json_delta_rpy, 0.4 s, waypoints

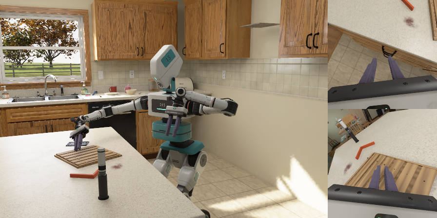R 690 -259 61, 60 62 -51, 36 -78 -51, 14. L 419 268 171, 42 0 -91, 0 -100 0, 40. Base. Camera 1758 1255 594, -78 -60 -16, -61 79 -1

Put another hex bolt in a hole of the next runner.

{"right": {"position": {"x": -41.7, "y": -56.4, "z": -3.9}, "rotation": {"roll": 3.7, "pitch": 31.0, "yaw": -20.5}, "grip": 0.09}, "left": {"position": {"x": 0.2, "y": -0.3, "z": -0.1}}}
